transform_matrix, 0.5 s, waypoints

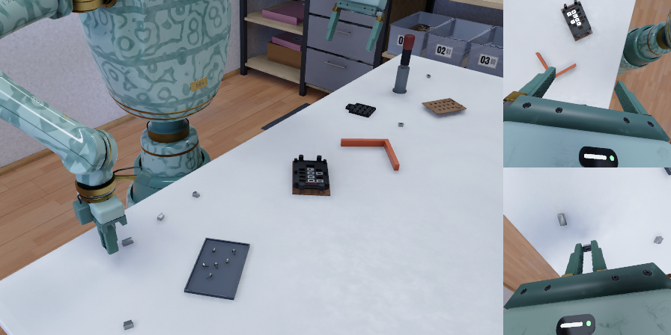R 359 -445 814, 1 -1 -100, 98 -19 1, 16. L 411 295 1040, 0 -42 -91, -100 0 0, 110. Base. Camera 1016 -773 1446, -55 62 -55, 75 66 0
right matrix: 0.186 0.982 0.013 0.359 0.983 -0.186 -0.011 -0.445 -0.008 0.014 -1.000 0.814; gripper: 0.016
left matrix: -0.002 -1.000 0.001 0.411 -0.906 0.001 -0.423 0.295 0.423 -0.002 -0.906 1.040; gripper: 0.110
base: 0.000 0.000 0.000

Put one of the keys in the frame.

right matrix: -0.144 0.987 0.074 0.406 0.989 0.147 -0.025 -0.262 -0.035 0.069 -0.997 0.827; gripper: 0.009
left matrix: -0.002 -1.000 0.001 0.412 -0.906 0.001 -0.423 0.295 0.423 -0.002 -0.906 1.040
